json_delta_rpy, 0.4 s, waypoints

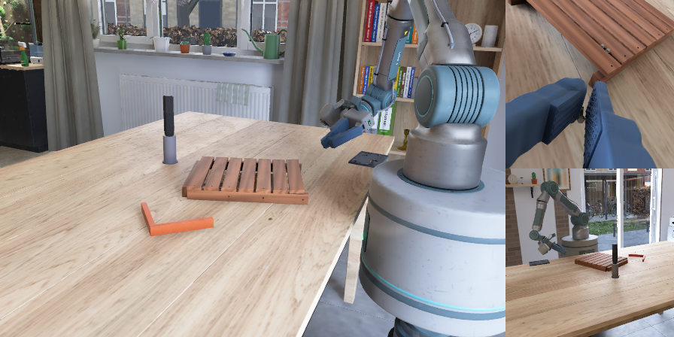R 342 -270 86, 47 72 -52, 85 -53 3, 6. Base. Camera 66 942 405, 37 -87 -32, -92 -40 3

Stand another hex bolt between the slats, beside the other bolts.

{"arm": {"position": {"x": 47.4, "y": 74.3, "z": -2.6}, "rotation": {"roll": 3.8, "pitch": -0.1, "yaw": 29.5}, "grip": 0.08}}
